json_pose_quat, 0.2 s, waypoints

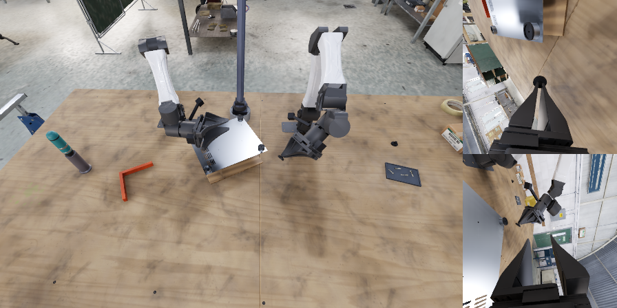R 271 -33 206, 9 100 0, 1 0 100, 38. L 317 179 114, 45 -60 -67, -14 69 -71, 7. Camera 806 51 719, -62 -8 -78, -8 100 -4
{"right": {"position": [0.271, -0.033, 0.206], "rotation": [0.029, 0.035, 0.706, 0.707], "gripper": 0.038}, "left": {"position": [0.317, 0.179, 0.114], "rotation": [0.186, -0.152, 0.900, -0.363], "gripper": 0.007}}

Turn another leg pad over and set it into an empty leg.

{"right": {"rotation": [0.034, 0.037, 0.706, 0.706]}, "left": {"position": [0.318, 0.169, 0.124], "rotation": [0.191, -0.155, 0.873, -0.422], "gripper": 0.003}}
